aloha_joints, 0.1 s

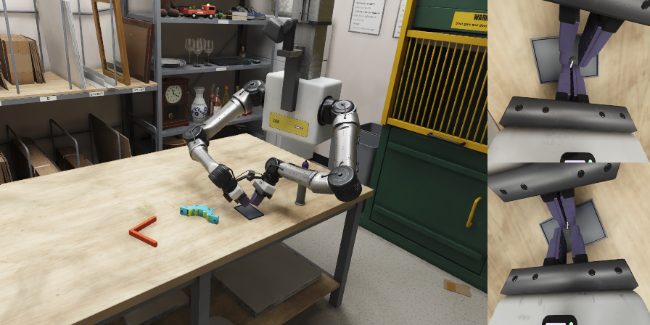R joints 58 18 -82 87 -78 82 -87, 398 26 52, -58 33 -74, 50 87 0, 12. L joints 63 32 -105 129 25 -75 78, 361 49 45, 42 -25 -87, -50 -86 0, 2. Torso joints 312. Base. Camera 1541 885 834, -73 -56 -39, -63 77 7
[1.106, 0.567, -1.837, 2.258, 0.430, -1.308, 1.357, 0.02, 1.008, 0.315, -1.429, 1.519, -1.367, 1.427, -1.512, 0.13, 0.312, 0.000, 0.000, 0.000]

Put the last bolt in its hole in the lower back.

[1.106, 0.567, -1.837, 2.258, 0.430, -1.308, 1.357, 0.00, 1.008, 0.312, -1.429, 1.516, -1.366, 1.427, -1.513, 0.00, 0.312, 0.000, 0.000, 0.000]
